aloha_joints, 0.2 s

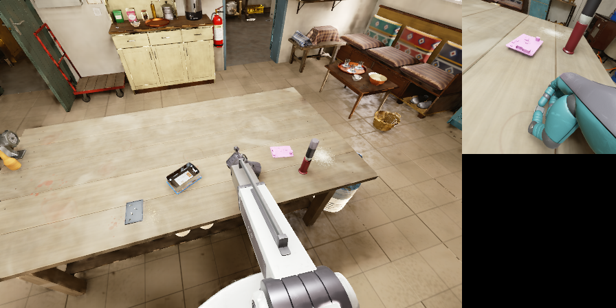R joints 4 67 141 -42 -59 125, 692 -155 -4, 38 -1 -92, -19 -98 -7, 0, tips 17 35 104, 19 59 104, 6 36 86, -9 32 78, -18 32 70. Torso joints 685. Base. Camera 30 149 905, 66 -19 -73, -27 -96 0
[0.076, 1.174, 0.141, -0.733, -1.025, 2.178, 0.00, 0.017, 0.035, 0.104, 0.019, 0.059, 0.104, 0.006, 0.036, 0.086, -0.009, 0.032, 0.078, -0.018, 0.032, 0.070, 0.685, 0.000, 0.000, 0.000]

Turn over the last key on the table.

[0.076, 1.171, 0.142, -0.733, -1.023, 2.182, 0.01, 0.018, 0.037, 0.102, 0.019, 0.056, 0.102, 0.006, 0.034, 0.082, -0.009, 0.031, 0.074, -0.017, 0.031, 0.066, 0.685, 0.000, 0.000, 0.000]
